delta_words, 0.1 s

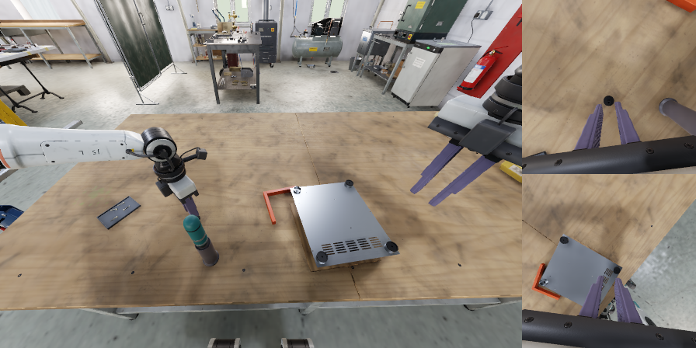R 331 270 217, 0 100 0, 50 0 -87, 24. L -226 484 315, 0 100 0, 71 0 -70, 26. Base. Head 0 45. Camera 539, 0 71 71, 100 0 0

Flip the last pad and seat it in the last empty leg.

R right 0 L right 2 down 19 away 2 tipaway 0 B500500500
